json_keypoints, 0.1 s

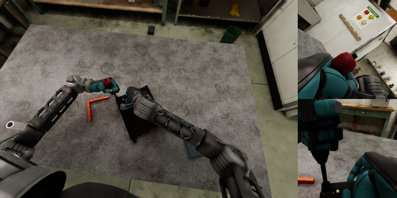R 393 236 96, -19 46 -87, 92 39 0, 6, tips 18 32 106, 18 63 108, 6 43 74, -10 40 66. L 356 237 226, -39 -92 4, -92 38 -3, 0, tips 35 -62 103, 20 -36 70, 5 -35 69, -9 -31 64. Base. Camera 211 22 737, 33 14 -93, 40 -92 0
{"right": {"points": [416.8, 181.1, 200.0, 381.2, 230.8, 95.8, 405.6, 241.1, 95.8], "thumb": [17.9, 31.6, 106.3], "index": [18.1, 62.8, 108.0], "middle": [6.5, 43.3, 74.1], "ring": [-10.1, 40.2, 66.5]}, "left": {"points": [402.4, 347.8, 221.4, 346.8, 241.0, 225.4, 365.3, 233.3, 226.0], "thumb": [35.1, -62.5, 103.0], "index": [19.5, -36.3, 69.9], "middle": [5.1, -35.1, 69.2], "ring": [-9.2, -31.5, 63.5]}, "base": [0.0, 0.0, 0.000]}

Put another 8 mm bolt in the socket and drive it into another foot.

{"right": {"points": [416.7, 181.0, 199.8, 381.0, 230.5, 95.7, 405.6, 241.0, 95.6], "thumb": [17.9, 31.4, 106.4], "index": [18.0, 61.9, 108.0], "middle": [6.5, 43.5, 73.6], "ring": [-10.1, 40.2, 66.6]}, "left": {"points": [401.3, 345.1, 220.7, 345.8, 238.3, 224.3, 364.2, 230.6, 225.0], "thumb": [34.7, -63.8, 102.7], "index": [20.8, -46.2, 55.9], "middle": [4.6, -43.1, 58.2], "ring": [-10.1, -41.7, 53.8]}, "base": [0.0, 0.0, -0.001]}
